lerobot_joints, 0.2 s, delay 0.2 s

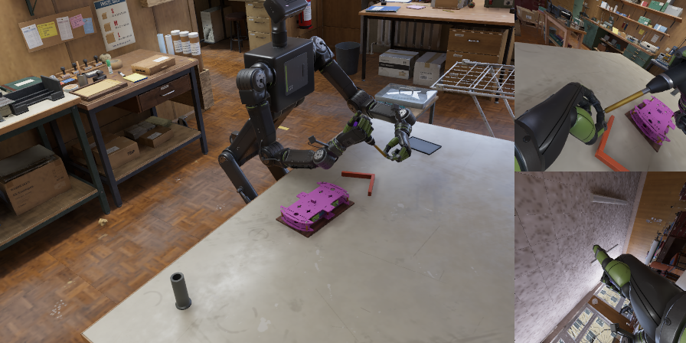R joints 10 0 7 99 130 -47 -5, 489 -136 1081, -1 78 62, 92 -24 30, 0, tips 66 95 80, 22 42 74, 5 40 73, -12 38 72, -28 41 73. L joints 42 7 -31 64 81 -58 7, 558 -67 868, -35 -78 -51, -90 43 -3, 0, tips 19 -40 106, 20 -53 107, 6 -45 63, -10 -43 56, -22 -42 51. Torso joints 392. Base. Camera 1198 -1470 1759, -59 62 -52, 76 64 -9
{"right_j1.pos": 10.4, "right_j2.pos": 0.0, "right_j3.pos": 6.6, "right_j4.pos": 98.8, "right_j5.pos": 130.2, "right_j6.pos": -47.0, "right_j7.pos": -4.8, "right_grip.pos": 0, "right_thumb_x.pos": 66.0, "right_thumb_y.pos": 94.9, "right_thumb_z.pos": 79.8, "right_index_x.pos": 22.1, "right_index_y.pos": 42.1, "right_index_z.pos": 73.8, "right_middle_x.pos": 5.1, "right_middle_y.pos": 40.3, "right_middle_z.pos": 73.3, "right_ring_x.pos": -11.8, "right_ring_y.pos": 38.1, "right_ring_z.pos": 72.1, "right_little_x.pos": -28.0, "right_little_y.pos": 40.9, "right_little_z.pos": 72.8, "left_j1.pos": 41.9, "left_j2.pos": 7.1, "left_j3.pos": -30.8, "left_j4.pos": 64.1, "left_j5.pos": 80.9, "left_j6.pos": -57.7, "left_j7.pos": 6.6, "left_grip.pos": 0, "left_thumb_x.pos": 18.8, "left_thumb_y.pos": -40.4, "left_thumb_z.pos": 105.8, "left_index_x.pos": 19.6, "left_index_y.pos": -52.9, "left_index_z.pos": 107.4, "left_middle_x.pos": 6.4, "left_middle_y.pos": -45.1, "left_middle_z.pos": 62.6, "left_ring_x.pos": -9.8, "left_ring_y.pos": -43.1, "left_ring_z.pos": 55.8, "left_little_x.pos": -21.6, "left_little_y.pos": -41.7, "left_little_z.pos": 51.0, "t1.pos": 392.1, "forward.pos": 0.0, "left.pos": 0.0, "turn_left.pos": 0.0}

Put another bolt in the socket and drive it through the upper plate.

{"right_j1.pos": 10.5, "right_j2.pos": 0.0, "right_j3.pos": 6.6, "right_j4.pos": 98.8, "right_j5.pos": 130.2, "right_j6.pos": -47.0, "right_j7.pos": -4.9, "right_grip.pos": 0, "right_thumb_x.pos": 64.9, "right_thumb_y.pos": 95.5, "right_thumb_z.pos": 79.3, "right_index_x.pos": 22.5, "right_index_y.pos": 43.0, "right_index_z.pos": 69.0, "right_middle_x.pos": 5.3, "right_middle_y.pos": 41.5, "right_middle_z.pos": 68.5, "right_ring_x.pos": -12.0, "right_ring_y.pos": 39.0, "right_ring_z.pos": 68.2, "right_little_x.pos": -28.2, "right_little_y.pos": 41.3, "right_little_z.pos": 71.3, "left_j1.pos": 39.1, "left_j2.pos": 7.6, "left_j3.pos": -30.3, "left_j4.pos": 68.5, "left_j5.pos": 78.9, "left_j6.pos": -53.7, "left_j7.pos": 8.3, "left_grip.pos": 0, "left_thumb_x.pos": 19.0, "left_thumb_y.pos": -45.2, "left_thumb_z.pos": 103.6, "left_index_x.pos": 20.2, "left_index_y.pos": -48.1, "left_index_z.pos": 104.7, "left_middle_x.pos": 6.4, "left_middle_y.pos": -44.4, "left_middle_z.pos": 62.8, "left_ring_x.pos": -10.0, "left_ring_y.pos": -43.4, "left_ring_z.pos": 55.6, "left_little_x.pos": -21.3, "left_little_y.pos": -41.7, "left_little_z.pos": 51.0, "t1.pos": 392.2, "forward.pos": 0.0, "left.pos": 0.0, "turn_left.pos": 0.0}
